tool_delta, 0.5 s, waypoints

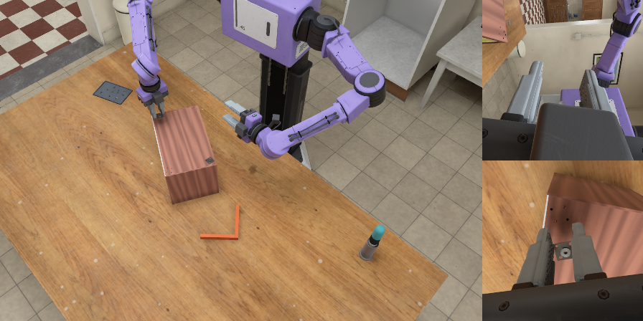R -305 1134 1041, 0 100 0, 79 0 62, 23. L -43 1035 952, -69 5 72, 16 -96 21, 44. Base. Camera 2122, 0 81 59, 100 0 0

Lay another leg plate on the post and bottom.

R515499513500500500497 B500500500
